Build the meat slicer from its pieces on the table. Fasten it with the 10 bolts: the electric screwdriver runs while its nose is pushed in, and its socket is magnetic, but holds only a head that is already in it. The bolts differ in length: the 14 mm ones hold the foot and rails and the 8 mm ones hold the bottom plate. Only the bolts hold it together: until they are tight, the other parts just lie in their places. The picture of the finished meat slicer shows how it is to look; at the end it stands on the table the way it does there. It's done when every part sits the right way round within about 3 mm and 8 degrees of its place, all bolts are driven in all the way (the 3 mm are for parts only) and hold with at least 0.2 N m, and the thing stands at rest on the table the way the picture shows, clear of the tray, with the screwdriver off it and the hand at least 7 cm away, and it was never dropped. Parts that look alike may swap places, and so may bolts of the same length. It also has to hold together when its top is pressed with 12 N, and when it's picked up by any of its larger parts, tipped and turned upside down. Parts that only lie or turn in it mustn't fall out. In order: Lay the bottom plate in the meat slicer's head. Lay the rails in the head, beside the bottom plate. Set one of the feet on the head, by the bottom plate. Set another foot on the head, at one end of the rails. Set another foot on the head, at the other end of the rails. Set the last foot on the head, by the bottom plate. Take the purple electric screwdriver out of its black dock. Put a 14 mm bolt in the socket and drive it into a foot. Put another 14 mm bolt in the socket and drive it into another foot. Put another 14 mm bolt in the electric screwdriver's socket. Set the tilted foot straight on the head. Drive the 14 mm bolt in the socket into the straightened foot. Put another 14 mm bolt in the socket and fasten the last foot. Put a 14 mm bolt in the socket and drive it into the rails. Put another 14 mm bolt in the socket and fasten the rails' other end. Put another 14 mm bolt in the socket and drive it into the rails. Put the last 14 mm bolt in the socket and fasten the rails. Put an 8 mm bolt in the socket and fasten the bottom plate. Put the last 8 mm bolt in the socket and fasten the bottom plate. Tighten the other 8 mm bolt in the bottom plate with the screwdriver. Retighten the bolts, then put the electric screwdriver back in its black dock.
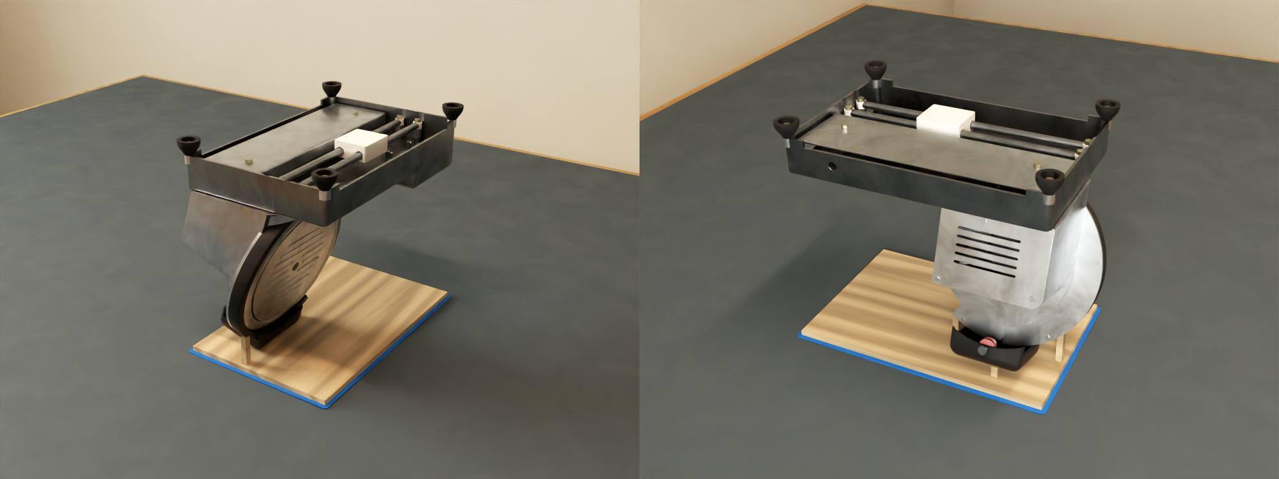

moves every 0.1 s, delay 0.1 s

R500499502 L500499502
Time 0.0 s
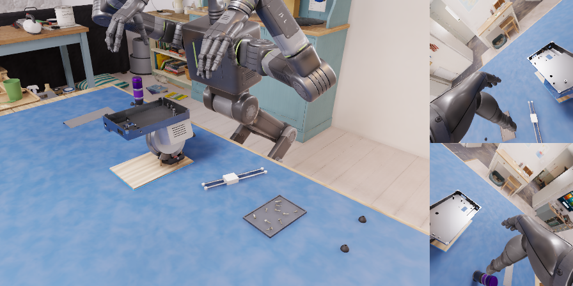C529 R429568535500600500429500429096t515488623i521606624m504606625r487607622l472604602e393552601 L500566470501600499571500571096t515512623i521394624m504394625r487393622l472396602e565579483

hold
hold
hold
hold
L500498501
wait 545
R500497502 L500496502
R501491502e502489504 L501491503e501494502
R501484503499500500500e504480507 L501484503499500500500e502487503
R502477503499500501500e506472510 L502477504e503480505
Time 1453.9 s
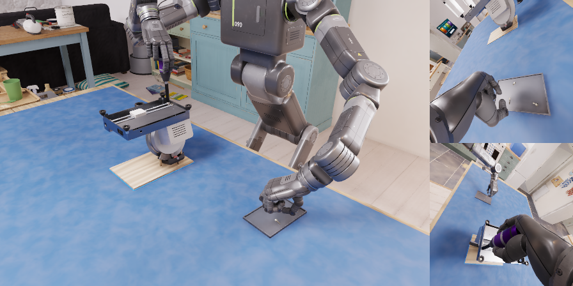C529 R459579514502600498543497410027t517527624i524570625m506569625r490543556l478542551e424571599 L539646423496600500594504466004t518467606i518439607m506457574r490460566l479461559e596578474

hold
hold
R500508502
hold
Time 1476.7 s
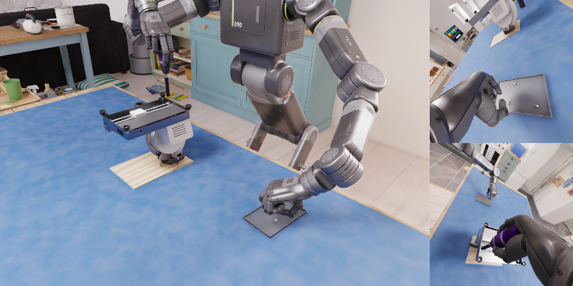C529 R459573514504600499543497410028t517527625i523570625m506570625r490543556l478542551e424569596 L537648423487599504593514466004t518467606i518439607m506457574r490460566l479461559e595580475

L498508503504500512500
L498508502503500508500
L499508503
L498506503500500501500
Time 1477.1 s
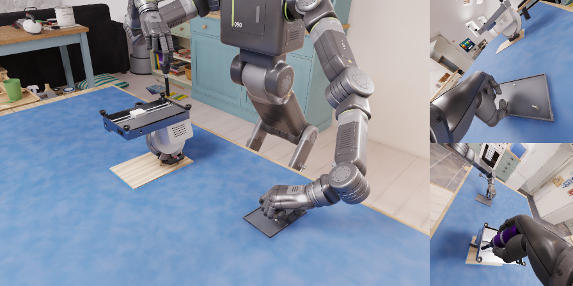C529 R459573514504600499543497410028t517527625i523570625m506570625r490543556l478542551e424569596 L536652424472596509590529467004t518467606i518439607m506457574r490460566l479461559e588583475

L498505504
R501498502 L495503505
L494502506
L493500507
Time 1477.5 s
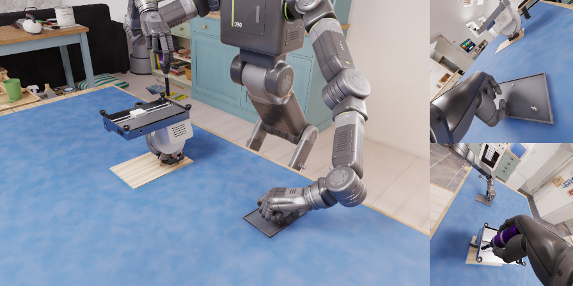C529 R459573514504600499543497410028t517527625i523570625m506570625r490543556l478542551e424569596 L535654425472596509590529467004t518467606i518439607m506457574r490460566l479461559e586584475

L494497506
L497492503500498498500
L500488501499496496500
L504485500497492491500
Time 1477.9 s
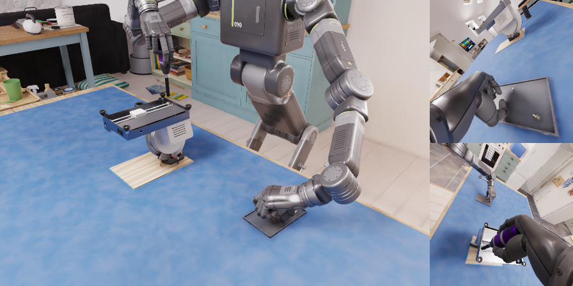C529 R459573514504600499543497410028t517527625i523570625m506570625r490543556l478542551e424569596 L533653426474596509591527469003t518466606i518439607m506457574r490460566l479461559e589585477

L507484499496487486500
L507485499496486484500e533481500
L505489499497488487500
Rt502532488 L502492499498492492500
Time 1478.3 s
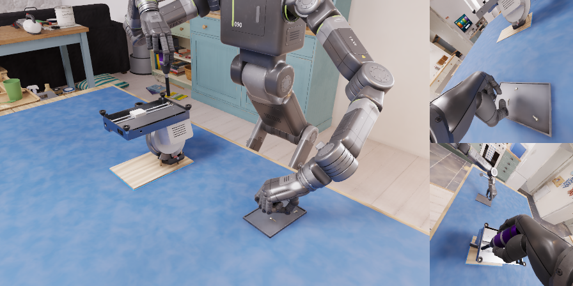C529 R459573514504600499543497410028t517527625i523570625m506570625r490543556l478542551e424569596 L536648425491600501598509483003t518466606i518439607m506457574r490460566l479461559e602581478

hold
L500498501499499499500
hold
hold
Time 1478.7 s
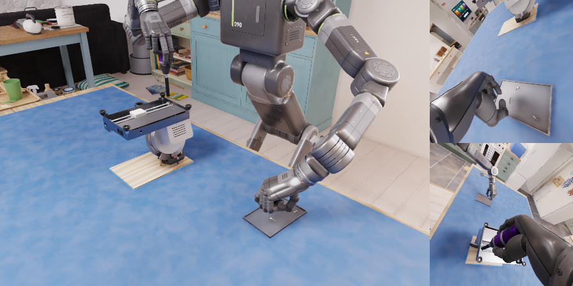C529 R459573514504600499543497410028t517527625i523570625m506570625r490543556l478542551e424569596 L536647424496600499599503488003t518466606i518439607m506457574r490460566l479461559e605578477

hold
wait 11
Ri499484495
hold
hold
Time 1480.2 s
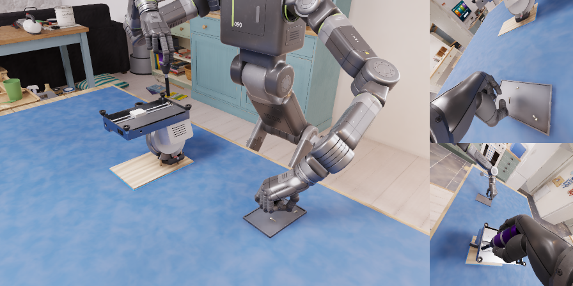C529 R459573514504600499543497410028t517527625i524570625m506570625r490543556l478542551e424569596 L536647424496600499599503488003t518466606i518439607m506457574r490460566l479461559e605578477

hold
Rm499483492
hold
Rt503532487
hold
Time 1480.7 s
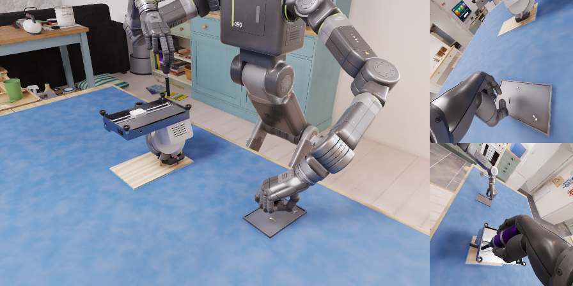C529 R459573514504600499543497410028t517527625i525570625m506570625r490543556l478542551e424569596 L536647424496600499599503488003t518466606i518439607m506457574r490460566l479461559e605578477

Rm499483493
hold
hold
hold
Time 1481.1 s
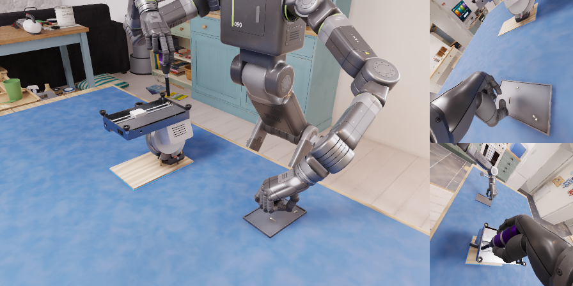C529 R459573514504600499543497410028t517527625i525570625m506570625r490543556l478542551e424569596 L536647424496600499599503488003t518466606i518439607m506457574r490460566l479461559e605578477

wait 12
Rt502532488
Ri497484495
hold
hold
hold
hold
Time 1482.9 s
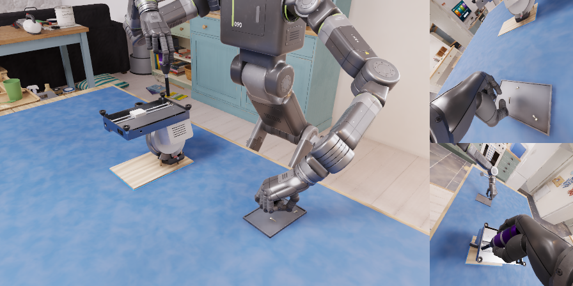C529 R459573514504600499543497410028t517527625i524570625m505569625r490543556l478542551e424569596 L536647424496600499599503488003t518466606i518439607m506457574r490460566l479461559e605578477

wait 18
Rt501532488
hold
hold
hold
hold
hold
hold
hold
L500498501500500501500
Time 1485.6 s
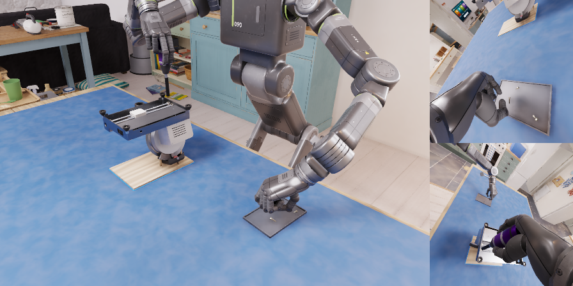C529 R459573514504600499543497410028t517527625i524570625m505570625r490543556l478542551e424569596 L536647424496600499599503488003t518466606i518439607m506457574r490460566l479461559e605578477

L499500501501500504500
L498502502501500508500
L497506503501500513500
L496507503502500516500
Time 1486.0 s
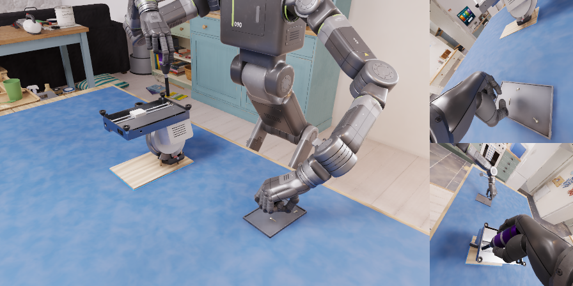C529 R459573514504600499543497410028t517527625i524570625m505570625r490543556l478542551e424569596 L535647425489599500599511488003t518466606i518439607m506457574r490460566l479461559e604579478

L497509502502500514500
L497509502501500511500
L498509502
L498508502
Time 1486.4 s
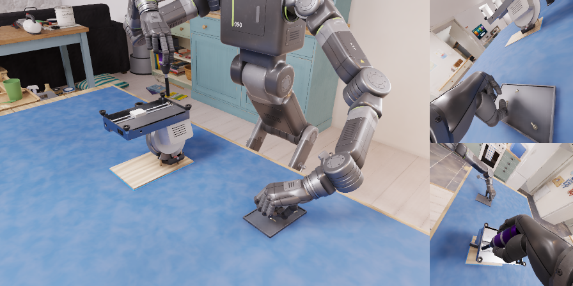C529 R459573514504600499543497410028t517527625i524570625m505570625r490543556l478542551e424569596 L533651425471596503595529488003t518466606i518439607m506457574r490460566l479461559e602585481

L496505502
Rt502532487 L494503503
L492501504
L491500505
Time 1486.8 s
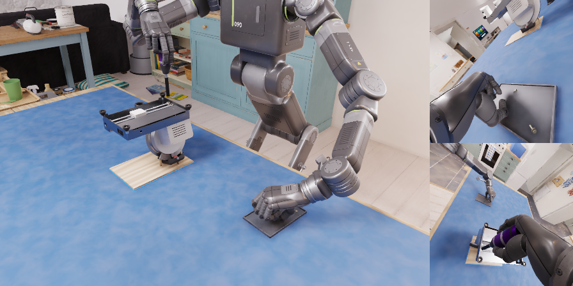C529 R459573514504600499543497410028t517527625i524570625m505570625r490543556l478542551e424569596 L531654426471596503595529488003t518466606i518439607m506457574r490460566l479461559e600587481

L494494504
L498489502499502497500
L503484500498505491500
L505483500497508485500
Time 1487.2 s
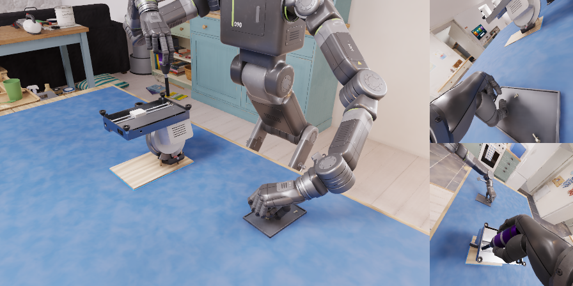C529 R459573514504600499543497410028t517527625i524570625m505570625r490543556l478542551e424569596 L530652426474597502596526487003t518466606i518439607m506457574r490460566l479461559e600587481

L506484499497509483500
L506487500497508484500
L504492500
L502496501499502496500
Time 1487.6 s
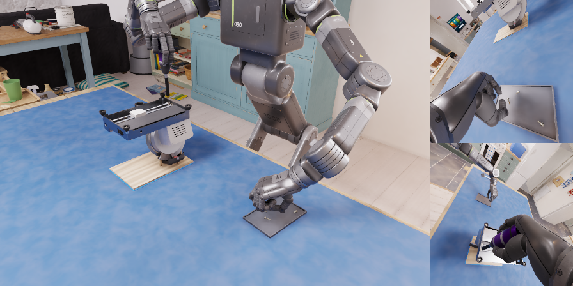C529 R459573514504600499543497410028t517527625i524570625m505570625r490543556l478542551e424569596 L533647426495600500597505475003t518466606i518439607m506457574r490460566l479461559e600580476

hold
hold
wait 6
Rt503532488
hold
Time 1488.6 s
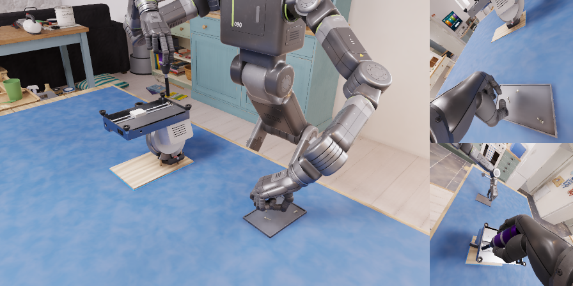C529 R459573514504600499543497410028t517527625i524570625m505570625r490543556l478542551e424569596 L533647426497600500597503475003t518466606i518439607m506457574r490460566l479461559e599579476

hold
hold
hold
hold
Rt502532488
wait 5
Ri497483495
hold
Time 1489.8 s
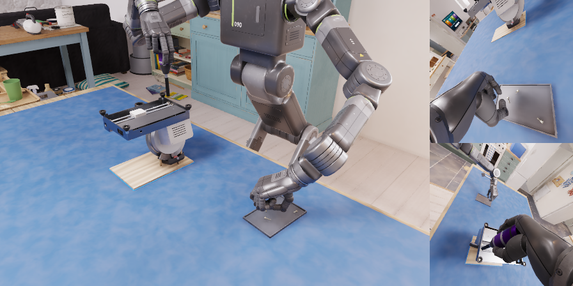C529 R459573514504600499543497410028t517527625i524570625m505570625r490543556l478542551e424569596 L533647426497600500597503475003t518466606i518439607m506457574r490460566l479461559e599579476

hold
Rm501484493
hold
hold
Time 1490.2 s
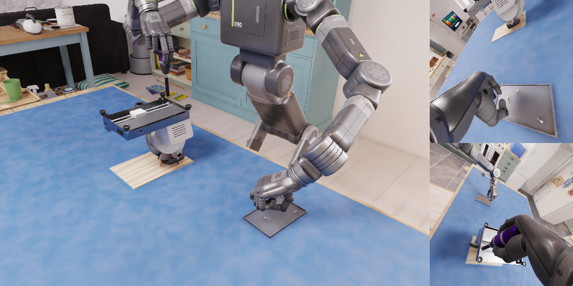C529 R459573514504600499543497410028t517527625i523570625m506570625r490543556l478542551e424569596 L533647426497600500597503475003t518466606i518439607m506457574r490460566l479461559e599579476

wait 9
Ri499484495
hold
hold
hold
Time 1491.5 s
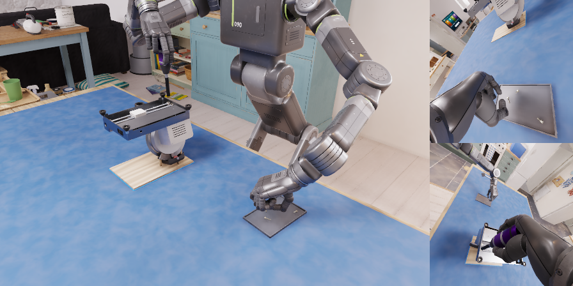C529 R459573514504600499543497410028t517527625i524570625m507570625r490543556l478542551e424569596 L533647426497600500597503475003t518466606i518439607m506457574r490460566l479461559e599579476

Ri497484495
hold
hold
hold
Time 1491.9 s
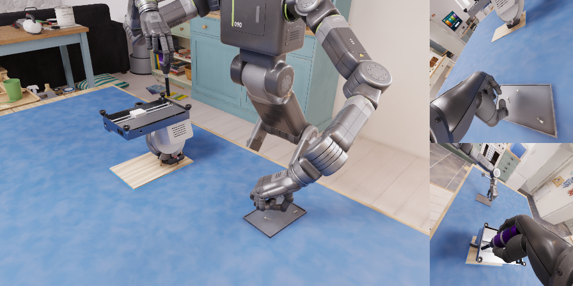C529 R459573514504600499543497410028t517527625i523570625m507570625r490543556l478542551e424569596 L533647426497600500597503475003t518466606i518439607m506457574r490460566l479461559e599579476

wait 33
Rt503533487
hold
hold
hold
hold
hold
L501499502499500496500
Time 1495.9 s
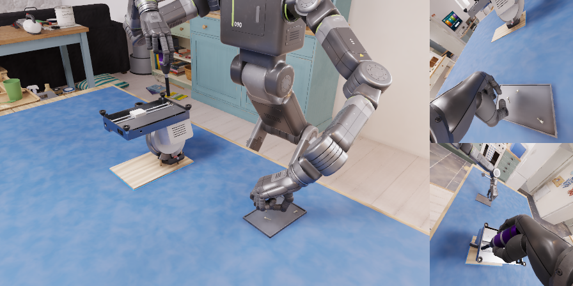C529 R459573514504600499543497410028t517527625i523570625m507570625r490543556l478542551e424569596 L533647426497600500597503475003t518466606i518439607m506457574r490460566l479461559e599579476

L502501503498500492500e501493496
L502503505496500487500
Rm499484493 L503504506495500483500
L503505507495500483500
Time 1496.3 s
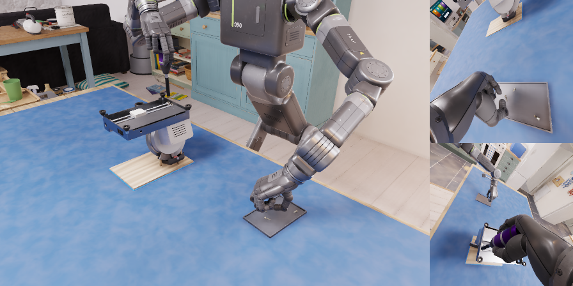C529 R459573514504600499543497410028t517527625i523570625m507570625r490543556l478542551e424569596 L534648426510599497596490475003t518466606i518439607m506457574r490460566l479461559e600577475

L504506506496500485500
L502508504497500490500
L500508502498500495500
L499508501
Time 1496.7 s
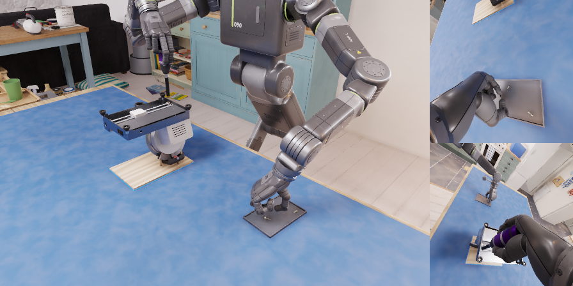C529 R459573514504600499543497410028t517527625i523570625m506570625r490543556l478542551e424569596 L536651428527596492593472476003t518466606i518439607m506457574r490460566l479461559e597576473

L498505499
L496503496500500500500
L494501494
L495500492
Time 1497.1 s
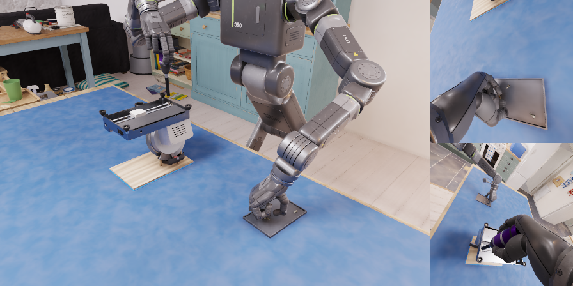C529 R459573514504600499543497410028t517527625i523570625m506570625r490543556l478542551e424569596 L535653426528596492593471476003t518466606i518439607m506457574r490460566l479461559e595578473

L497499491
L500498491
L502498491
Rt502532487 L505499492
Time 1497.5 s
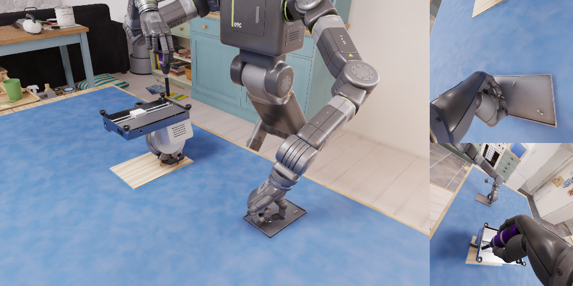C529 R459573514504600499543497410028t517527625i523570625m506570625r490543556l478542551e424569596 L534654422528596492593471476003t518466606i518439607m506457574r490460566l479461559e590578472

L506498492
L508497494
L508496496
L506493499500500501500
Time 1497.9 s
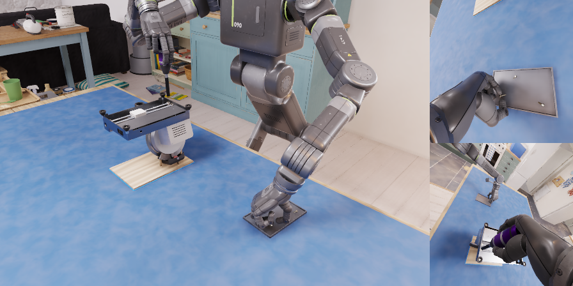C529 R459573514504600499543497410028t517527625i523570625m506570625r490543556l478542551e424569596 L537653419528596492593471476003t518466606i518439607m506457574r490460566l479461559e588578472

L502489501501500504500
L499485503503501512500
L497484503505501519500
L497486503506501521500
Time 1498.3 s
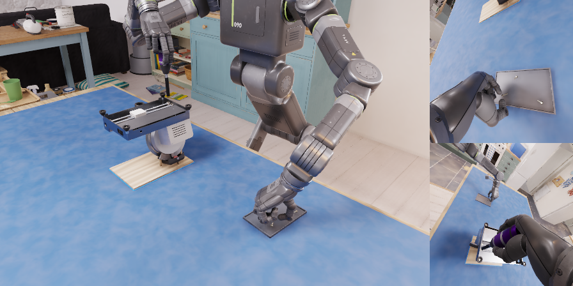C529 R459573514504600499543497410028t517527625i523570625m506570625r490543556l478542551e424569596 L537650419518598494595482474003t518466606i518439607m506457574r490460566l479461559e591577472

Ri499484495 L497489502505501518500
L498493501503501511500
hold
L499498502500500501500
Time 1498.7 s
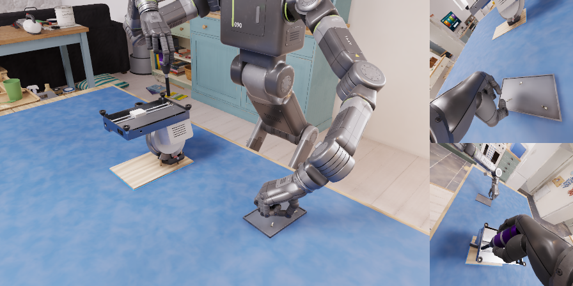C529 R459573514504600499543497410028t517527625i525570625m506570625r490543556l478542551e424569596 L535646420497600500596503473003t518466606i518439607m506457574r490460566l479461559e594579474

hold
hold
hold
hold
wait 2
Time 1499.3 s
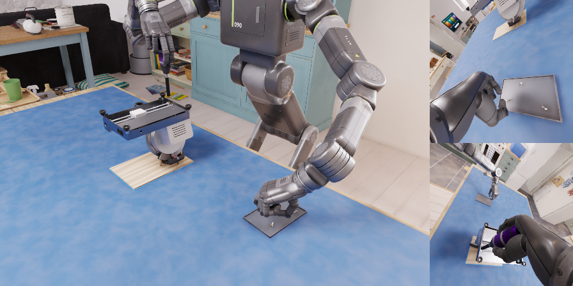C529 R459573514504600499543497410028t517527625i525570625m506570625r490543556l478542551e424569596 L535646420496600500596503473003t518466606i518439607m506457574r490460566l479461559e594579474

hold
hold
hold
hold
hold
hold
Ri497484495
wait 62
L500499501
L500502501500499500500
L500505502
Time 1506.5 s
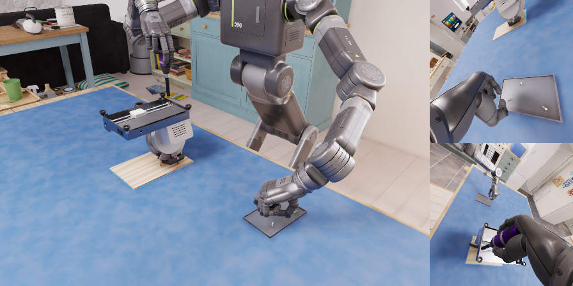C529 R459573514504600499543497410028t517527625i524570625m506570625r490543556l478542551e424569596 L535646420496600500596503473003t518466606i518439607m506457574r490460566l479461559e594579474

L500509502500498500500
L500512502500498500500
L500513501500498500500
L499512501500498500500
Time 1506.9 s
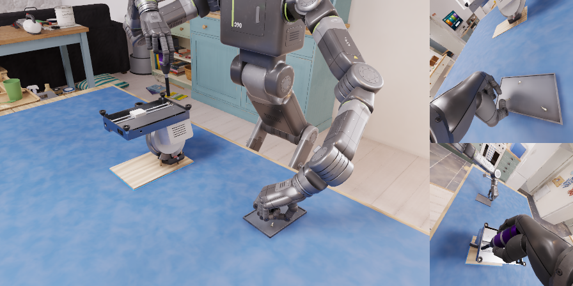C529 R459573514504600499543497410028t517527625i524570625m506570625r490543556l478542551e424569596 L535650420496600500597504475003t518466606i518439607m506457574r490460566l479461559e593581474

L499509501
L500506501
L500504501
L500503502
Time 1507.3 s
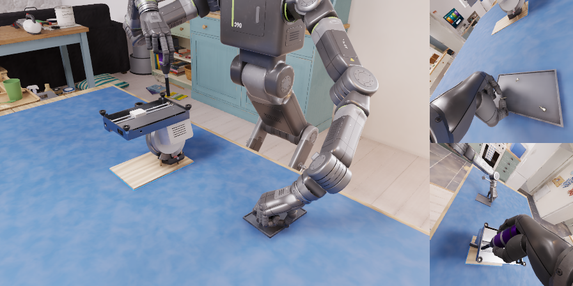C529 R459573514504600499543497410028t517527625i524570625m506570625r490543556l478542551e424569596 L535655420496600500597504477003t518466606i518439607m506457574r490460566l479461559e590582475

L500502502
L500502501
hold
hold
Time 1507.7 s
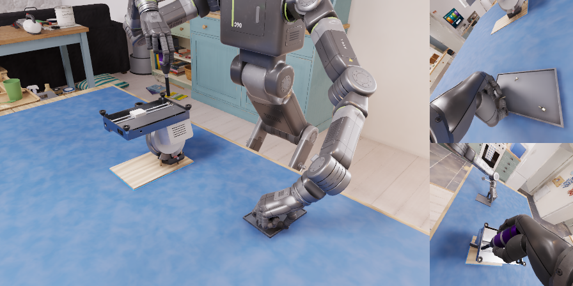C529 R459573514504600499543497410028t517527625i524570625m506570625r490543556l478542551e424569596 L535656420496600500597504477003t518466606i518439607m506457574r490460566l479461559e589583475

Lt499501501
hold
Rt503532487 Lt499500501i500501500
Lt500497499i501503499m500500498r500500499l500499499
Lt500495498i501505498m500500497r500500497l501500498
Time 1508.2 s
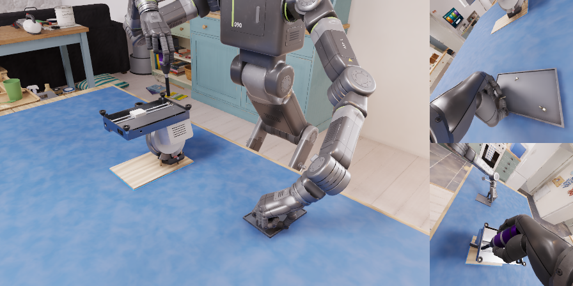C529 R459573514504600499543497410028t517527625i524570625m506570625r490543556l478542551e424569596 L534656420497600500597503477003t518466606i518439608m506457574r490460566l479461559e589583475

Lt500495498i501505498m500500497l501500497
Lt500496499m500500497r500500497l501500497
Lt500499501i500501500m500500497r500500497
Lt500498500i500501500m500500497r500500497l500500498
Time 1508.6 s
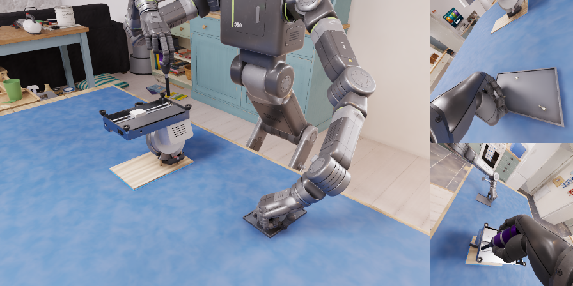C529 R459573514504600499543497410028t518527625i524570625m506570625r490543556l478542551e424569596 L535656420497600500597503477000t518461604i519444606m506457570r490460562l479461556e589583475

Lt500498500i500502500m500500497r500500497l500500498
Lt500497499m500500497r500499497l500500498
Lt500497500i500503500m500500497r500499497l500499498
Lt500496499m500500497
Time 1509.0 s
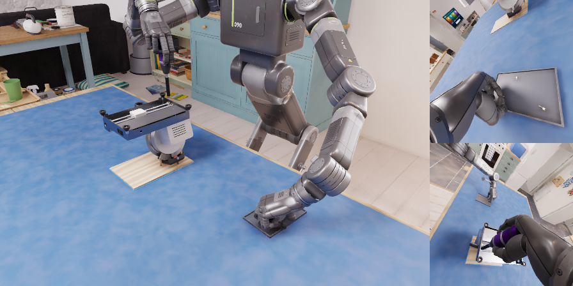C529 R459573514504600499543497410028t518527625i524570625m506570625r490543556l478542551e424569596 L535656420497600500597503477000t518460604i519446606m507457566r490460559l479461553e589583475

Lm500499498r500499498l500499499
Lt500496499i500503499m500499498l500499499
Lm500499499r500499499
Lm500499499r499499499l500499499
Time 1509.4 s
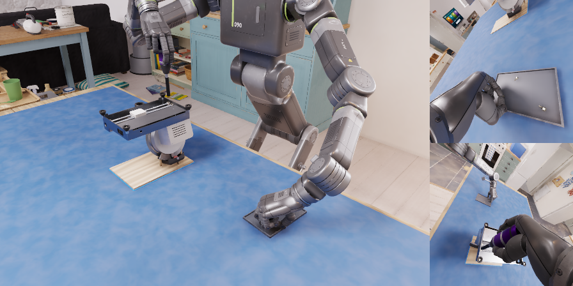C529 R459573514504600499543497410028t518527625i524570625m506570625r490543556l478542551e424569596 L535656420496600500597503477000t518459605i519446607m507456563r490459557l479459551e589583475

Lt501496498i501504498r499498499
Rt502532487
hold
hold
hold
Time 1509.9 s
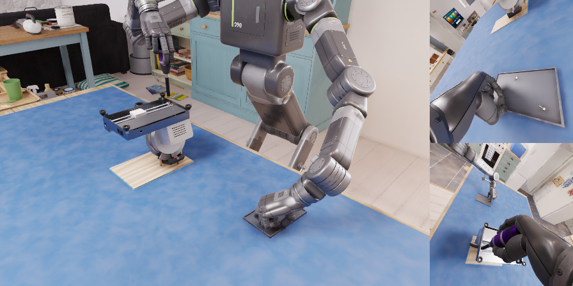C529 R459573514504600499543497410028t518527625i524570625m506570625r490543556l478542551e424569596 L534656420496600500597504477000t518459605i519446607m507455563r490457556l478459551e589583475

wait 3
Lt500496499
L500499502t500497499i500503499
L500498502i500502499
L501495502m500500501r500500501l500500501
L501492502t500498500
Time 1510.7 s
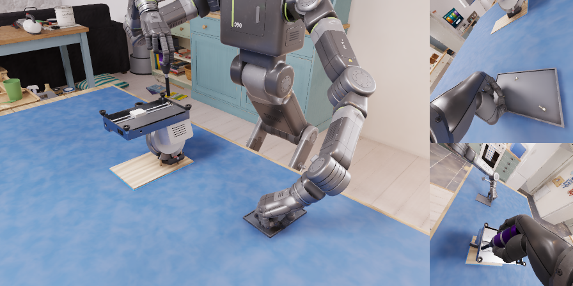C529 R459573514504600499543497410028t518527625i524570625m506570625r490543556l478542551e424569596 L534656420496600500597503477000t518459605i519446607m507455563r490457556l478459551e589583475

L501486502t500499500i500501499m500501502r500501502l501500502
L500483502m500501502l501501502
L500482501i500502499m500501503r500501502e509491498
Rt501532487 L500484501
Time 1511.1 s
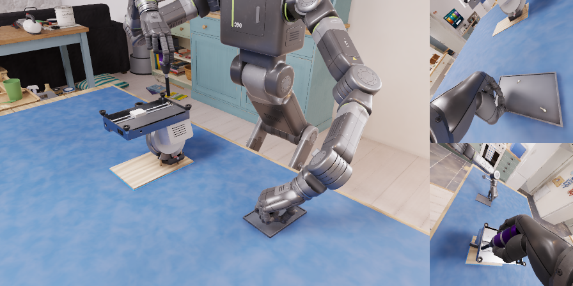C529 R459573514504600499543497410028t518527625i524570625m506570625r490543556l478542551e424569596 L535651420496600500597503477000t518459605i519446607m507456565r490458558l478459553e592582475

L500489501
hold
hold
hold
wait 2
